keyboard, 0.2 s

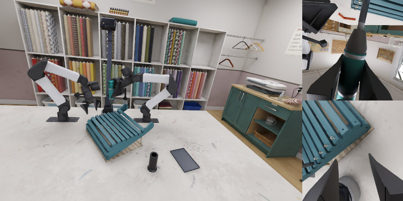R -361 454 831, 46 78 -42, -89 42 -20, 62. L -234 338 849, -66 28 -70, 73 -3 -69, 37. Camera 556, 4 37 93, 99 -11 0

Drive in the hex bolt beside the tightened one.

R> x1 L> x10
